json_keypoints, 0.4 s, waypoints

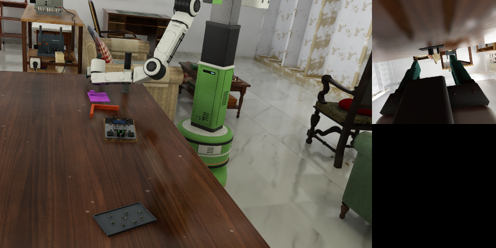R 475 -501 41, -54 -69 -48, 79 -62 0, 70. Base. Camera 1956 1092 629, -79 -49 -36, -56 82 13
{"arm": {"points": [539.9, -417.7, 99.2, 439.7, -472.9, 41.5, 510.6, -528.2, 41.4]}, "base": [0.0, 0.0, 0.000]}

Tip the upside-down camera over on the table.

{"arm": {"points": [542.2, -418.4, 95.7, 443.9, -475.5, 39.5, 507.8, -526.8, 39.4]}, "base": [-0.1, -0.1, 0.000]}
